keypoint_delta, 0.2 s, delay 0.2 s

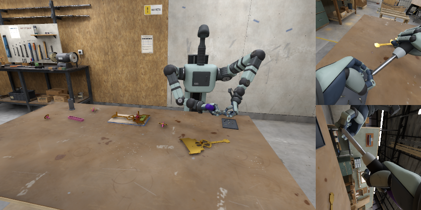R 363 415 937, 37 54 -76, 73 -67 -12, 0, tips 30 54 86, 17 30 59, 5 30 59, -7 26 55. L 445 456 1045, -78 62 -1, -32 -38 87, 0, tips 14 -32 90, 16 -43 92, 5 -38 52, -9 -36 47. Base. Camera 526, 0 34 94, 100 0 0

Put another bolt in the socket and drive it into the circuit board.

R514487494453543530455549520t499501499i501508488m501506487r499511488 L500499500t503489494i503512490m500500500r500500500 B500500500
